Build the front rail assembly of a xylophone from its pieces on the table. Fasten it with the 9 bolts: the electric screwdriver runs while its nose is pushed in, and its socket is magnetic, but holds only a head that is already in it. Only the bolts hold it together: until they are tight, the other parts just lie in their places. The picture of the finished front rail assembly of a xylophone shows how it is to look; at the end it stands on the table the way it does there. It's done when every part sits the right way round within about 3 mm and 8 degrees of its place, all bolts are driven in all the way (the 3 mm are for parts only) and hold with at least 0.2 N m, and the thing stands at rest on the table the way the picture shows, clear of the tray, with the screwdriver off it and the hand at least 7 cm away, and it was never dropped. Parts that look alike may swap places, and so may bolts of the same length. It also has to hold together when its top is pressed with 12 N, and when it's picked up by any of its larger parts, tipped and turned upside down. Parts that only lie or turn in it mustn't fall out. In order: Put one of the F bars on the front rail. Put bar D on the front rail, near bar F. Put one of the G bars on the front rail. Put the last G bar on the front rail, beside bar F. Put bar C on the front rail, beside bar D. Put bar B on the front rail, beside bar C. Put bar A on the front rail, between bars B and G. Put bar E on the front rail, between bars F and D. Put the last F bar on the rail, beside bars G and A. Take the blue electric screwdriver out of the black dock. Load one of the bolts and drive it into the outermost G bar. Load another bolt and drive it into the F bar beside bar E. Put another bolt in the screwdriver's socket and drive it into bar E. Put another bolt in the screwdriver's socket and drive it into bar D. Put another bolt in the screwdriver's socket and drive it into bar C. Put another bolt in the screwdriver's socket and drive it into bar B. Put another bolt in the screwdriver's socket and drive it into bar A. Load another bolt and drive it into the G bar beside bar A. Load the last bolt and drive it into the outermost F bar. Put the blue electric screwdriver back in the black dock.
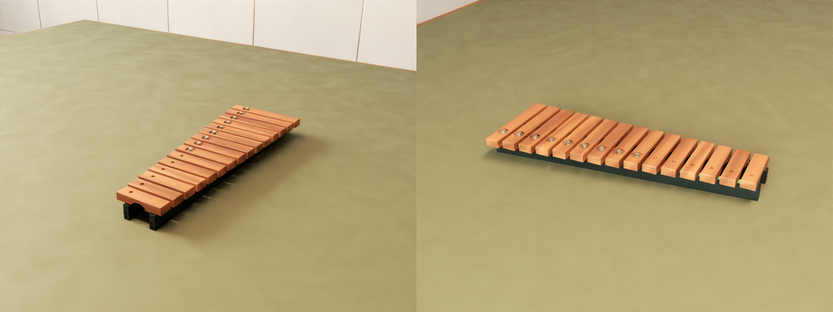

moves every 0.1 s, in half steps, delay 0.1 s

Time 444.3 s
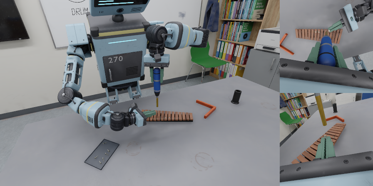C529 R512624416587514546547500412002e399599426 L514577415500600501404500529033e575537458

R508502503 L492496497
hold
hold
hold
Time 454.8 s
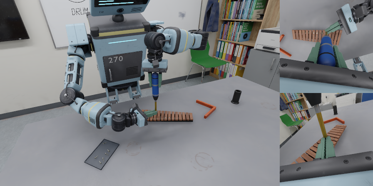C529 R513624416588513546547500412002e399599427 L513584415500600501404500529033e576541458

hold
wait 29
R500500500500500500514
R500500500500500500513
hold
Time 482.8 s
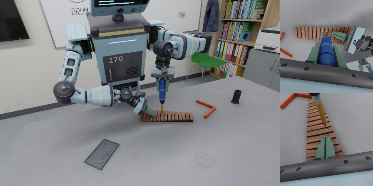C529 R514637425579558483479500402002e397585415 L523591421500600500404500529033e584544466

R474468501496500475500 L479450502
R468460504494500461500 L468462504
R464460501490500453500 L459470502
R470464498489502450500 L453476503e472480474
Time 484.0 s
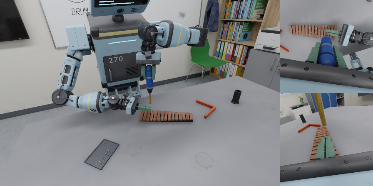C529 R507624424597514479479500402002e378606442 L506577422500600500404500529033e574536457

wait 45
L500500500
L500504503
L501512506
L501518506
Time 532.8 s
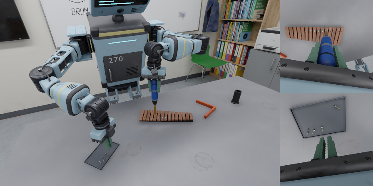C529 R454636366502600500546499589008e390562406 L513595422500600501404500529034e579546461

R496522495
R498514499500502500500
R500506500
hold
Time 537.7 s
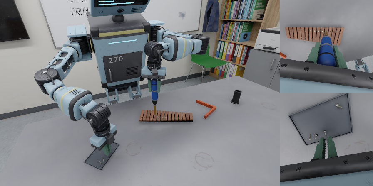C529 R453640365500600501551500586008e391564406 L512595422500600501404500529034e579546461

hold
R499502502 L500502500
R496506502 L500506500
R492514504e494498501 L502508501
R492518504 L502508501
R496516502497500500500 L500506500
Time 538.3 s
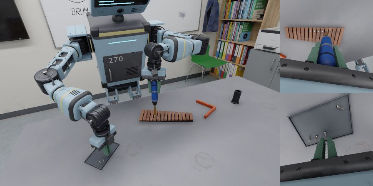C529 R452642366500600501551500586008e391564406 L513597422500600501404500529034e579547461

R496516502 L500504500
R499512502
R500508500 L500500500
hold
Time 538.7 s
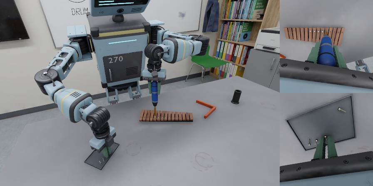C529 R451645366499600499551501586008e391565407 L513598422500600500404500529034e579548461

R500500500500500500492 L502498501
L500498503
L498498503
hold
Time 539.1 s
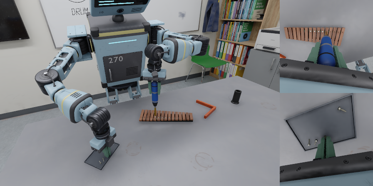C529 R452645366499600500551501586002e391565407 L513598422500600500404500529034e579548461

L496500499
L498500496
Le500492500
hold
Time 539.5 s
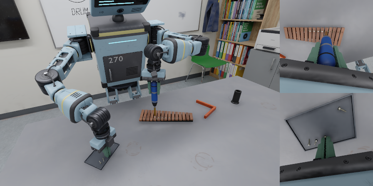C529 R451645366499600499551501586002e391565407 L512598422500600501404500529034e578548461

L502496501
R499502502 L502500501
hold
hold
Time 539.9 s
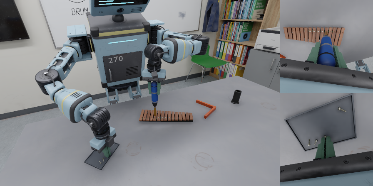C529 R451645366500600499551501586002e391565407 L512599422500600501404500529034e579547461

hold
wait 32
R500496500
R500490500 L500500500
R505480506502506497500
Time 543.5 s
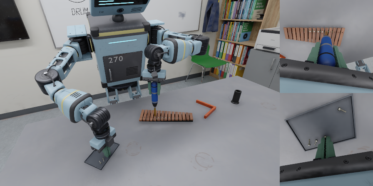C529 R451644366499600499551501586002e391565407 L512599422500600500404500529034e579547461

R511470515505516494500 L500500503
R522464528510532490500 L499500502
R532462541515546483500 L500502500
R542464555520558480500 L500504500
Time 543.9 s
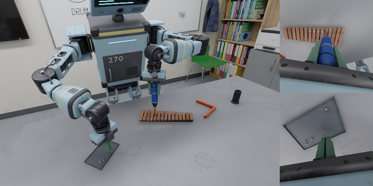C529 R456637372508600505569491572002e387564407 L512599422500600500404500529034e579548461

R550468564525568479500e475506507 L500504500
R554474566530572479500
R554480566533570482500 L500498503
R552488567537566483500
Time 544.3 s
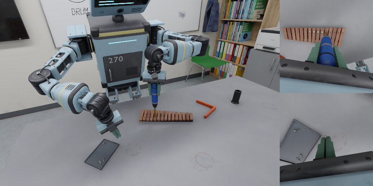C529 R467631386528595516592469525002e383566409 L512600422500600501404500529034e579548461

R552496567541564485500 L499498502
R554498569544564487500e493526513 L497498500
R559496572548566488500 L497498498
R557494571551562490500 L500500497
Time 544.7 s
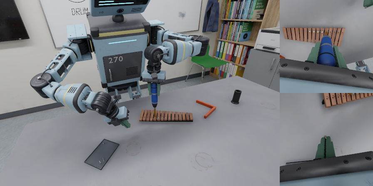C529 R479630401547584527586462468002e381573412 L512600422500600500404500529034e578548461

R555492567555558493500 L502500497
R554488566556554494500 L503500500
R552488567558550495500 L503500502
R551492559552542496500 L502500504
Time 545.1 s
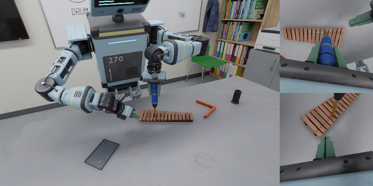C529 R491628416564568536562483423002e382581416 L513600422500600500404500529034e579548461

R546502548541532498500e516526512
R540514536526520499500 L499500502
R536524526513510499500 L497500500
R529530518 L497500500
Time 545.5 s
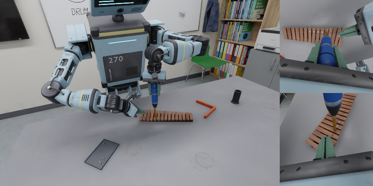C529 R500630425571559539548500412002e386586418 L512600422500600500404500529034e579548461

R524530515 L497500498
R516528509 L500500497
R509520504 L500500500
R504514501 L502500501
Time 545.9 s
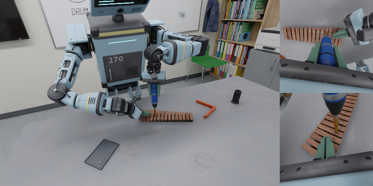C529 R504636427571559539548500412002e390590420 L512600422500600501404500529034e578548461

R502510501
R500508500
R500508500
hold
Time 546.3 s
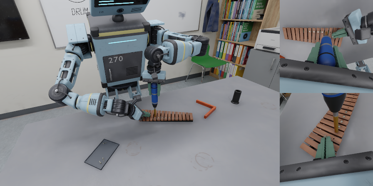C529 R504637427571558539548500412002e391590420 L512600422500600500404500529034e579548461

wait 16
L500504500
L500508500
L500512500
L500514500
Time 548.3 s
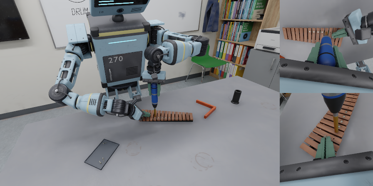C529 R504637427571559539548500412002e391590420 L512601422500600500404500529034e579549461

hold
hold
L501510498
hold
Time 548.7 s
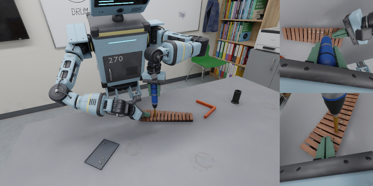C529 R504637427571559539548500412002e391590420 L512601422500600500404500529034e578549461

hold
L500510500
hold
L500510500
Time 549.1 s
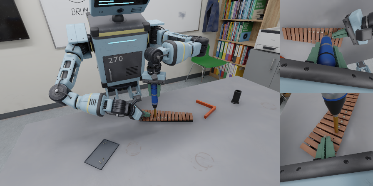C529 R504637427571559539548500412002e391590420 L512601422501600500404500529034e578549461

L500512500
hold
hold
hold
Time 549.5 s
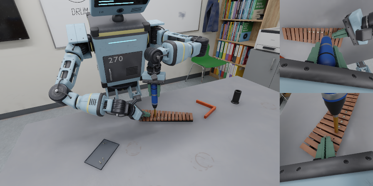C529 R504637427571559539548500412002e391590420 L512602422501600500404500529034e578549461

hold
hold
L500512500
hold
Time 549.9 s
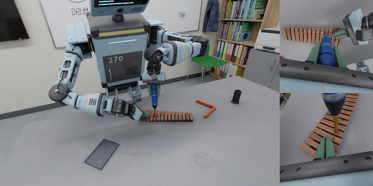C529 R504637427571559539548500412002e391590420 L512602422501600500404500529034e578549461

hold
L503512500
hold
L500512500
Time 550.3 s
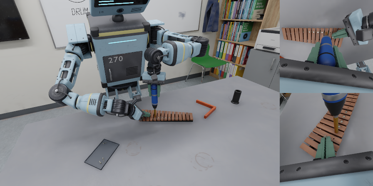C529 R504637427571559539548500412002e391590420 L512602422500600500404500529034e579550461

L500512500
hold
hold
hold
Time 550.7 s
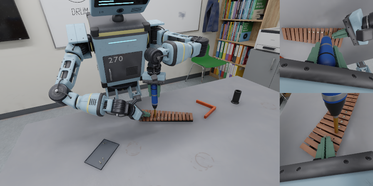C529 R504637427571559539548500412002e391590420 L512602422500600500404500529034e578550461

L501512498
hold
hold
hold
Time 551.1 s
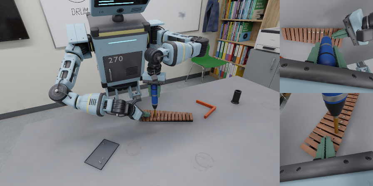C529 R504637427571559539548500412002e391590420 L512602422500600501404500529034e578550461

L500512500
hold
hold
hold
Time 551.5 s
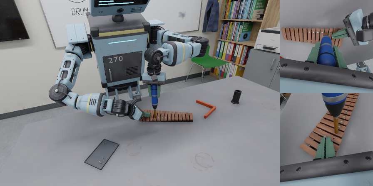C529 R504637427571559539548500412002e391590420 L512602422500600501404500529034e578550461

hold
hold
L500512500
hold
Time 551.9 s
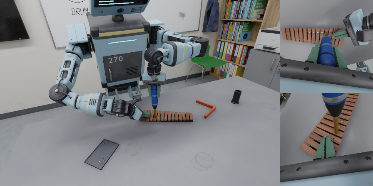C529 R504637427571559539548500412002e391590420 L512603422500600501404500529034e578550461

hold
hold
hold
hold
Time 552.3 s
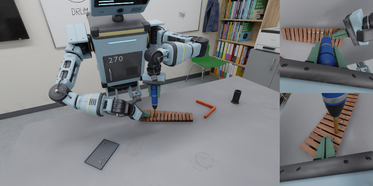C529 R504637427571559539548500412002e391590420 L512603422501600501404500528034e578550461

hold
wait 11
L501508498
L501506498
L500500500
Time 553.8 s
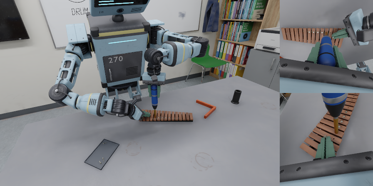C529 R504637427571559539548500412002e391590420 L512603422500600501404500529034e578550461

L500496500
L500490500
L500484500
L500470500
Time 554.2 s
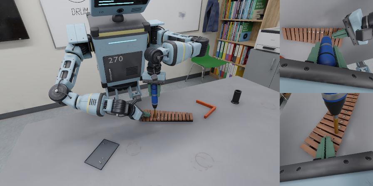C529 R504637427571558539548500412002e391590420 L512601422500600500404500529034e579549461

R498506499 L500462500
R497502498 L500454500
R495496496500502500500 L498446499
R487484491505502494500 L492442497e493464493
